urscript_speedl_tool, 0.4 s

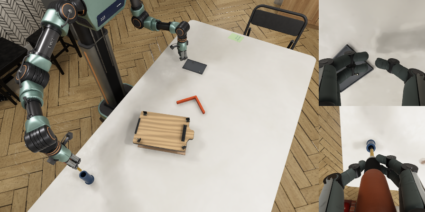R -410 835 291, 2 100 1, 93 -1 -36, 18, tips 0 -19 145, 12 15 146, -12 18 146. L 100 1043 1104, 0 100 1, -31 0 95, 11, tips 0 14 130, 12 -14 131, -12 -14 131. Base. Camera 1088, -4 83 56, 100 5 0

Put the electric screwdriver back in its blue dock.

speedl(in_tool([-0.005, -0.004, 0.016, 0.00, 0.00, 0.00]), a=5) # right
rq_move(248) # right
set_thumb([0.000, 0.000, 0.000]) # right
set_index([0.000, 0.000, 0.000]) # right
set_middle([0.000, 0.000, 0.000]) # right
speedl(in_tool([0.001, -0.001, 0.000, 0.00, 0.00, 0.00]), a=5) # left
rq_move(233) # left
set_thumb([0.000, 0.000, 0.000]) # left
set_index([0.000, 0.000, 0.000]) # left
set_middle([0.000, 0.000, 0.000]) # left
set_base([0.000, 0.000, 0.000])
